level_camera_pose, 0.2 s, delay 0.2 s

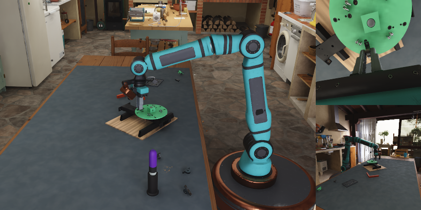R -89 726 1514, 0 100 -1, 55 -1 -84, 12. Base. Camera 846, 0 43 90, 100 -1 0
R478681629500600499555499416012 B500500500

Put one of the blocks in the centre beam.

R478682629499600499555499416007
